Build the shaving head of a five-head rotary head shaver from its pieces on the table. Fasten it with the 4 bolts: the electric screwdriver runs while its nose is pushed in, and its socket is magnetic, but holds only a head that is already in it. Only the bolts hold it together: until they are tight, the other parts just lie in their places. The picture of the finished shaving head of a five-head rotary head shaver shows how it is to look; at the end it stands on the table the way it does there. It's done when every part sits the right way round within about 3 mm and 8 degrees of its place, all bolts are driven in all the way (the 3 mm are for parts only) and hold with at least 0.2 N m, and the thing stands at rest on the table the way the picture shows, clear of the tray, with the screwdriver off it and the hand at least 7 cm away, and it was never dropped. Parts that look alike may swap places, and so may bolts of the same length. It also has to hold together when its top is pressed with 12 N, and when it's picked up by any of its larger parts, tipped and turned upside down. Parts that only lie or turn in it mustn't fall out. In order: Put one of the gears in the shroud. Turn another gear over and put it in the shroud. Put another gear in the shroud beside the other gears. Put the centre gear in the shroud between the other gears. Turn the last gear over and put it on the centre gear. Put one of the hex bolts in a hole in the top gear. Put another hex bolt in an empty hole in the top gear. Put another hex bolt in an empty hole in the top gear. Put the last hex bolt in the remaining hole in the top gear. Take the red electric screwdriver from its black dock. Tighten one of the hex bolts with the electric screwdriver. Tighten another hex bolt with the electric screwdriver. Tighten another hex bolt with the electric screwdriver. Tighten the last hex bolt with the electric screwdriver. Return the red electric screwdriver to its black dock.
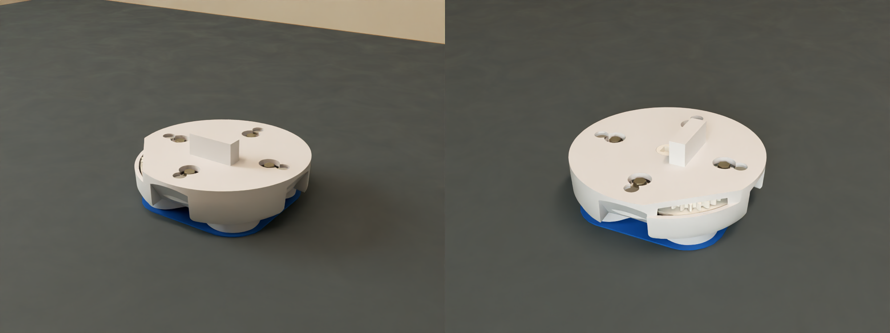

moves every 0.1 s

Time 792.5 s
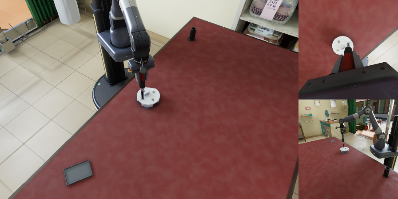C552 R491697433500600500408501460030e468609509

R500505501
R499504501
R499504500
R499503501500501500500
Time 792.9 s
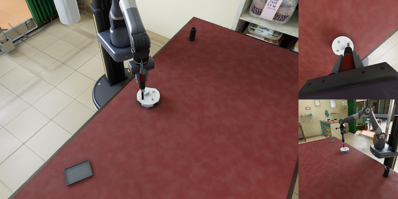C552 R491698433501600500408501460030e468610509

R500503501
R499503501
hold
R499504501
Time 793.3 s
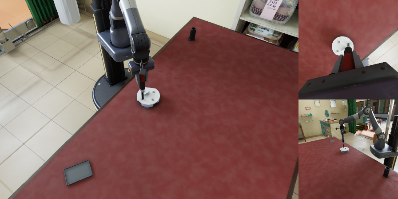C552 R491699433501600500408501461030e468610509

hold
hold
hold
R500504501
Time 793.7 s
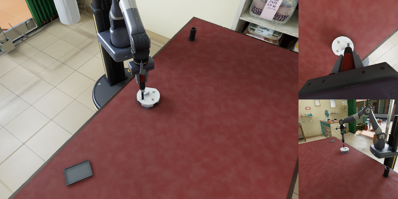C552 R491699433501600500408501461030e468610509

hold
hold
R499504501
hold
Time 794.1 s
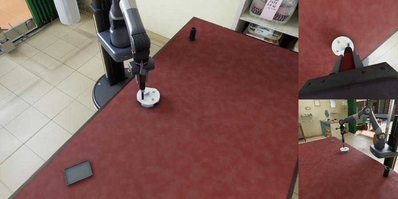C552 R491699433501600500408501461030e468610509

hold
hold
hold
hold
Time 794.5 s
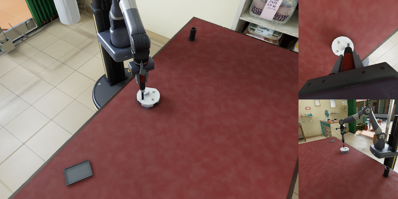C552 R491699433501600500408501461030e468610509

hold
R499504500
hold
R499504500
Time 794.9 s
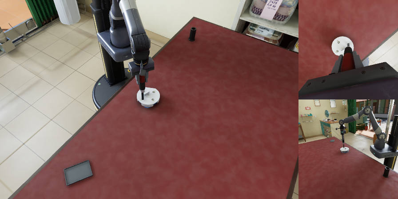C552 R491700433501600500408501461030e468610508

hold
hold
R499504500
hold
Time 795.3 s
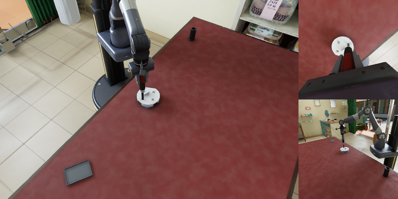C552 R491700433501600500408501461030e468610508

hold
R499504501
hold
R500504500
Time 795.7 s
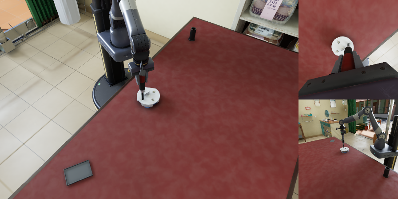C552 R491700433501600500408501461030e468610508

hold
R499504500
R499504501
hold
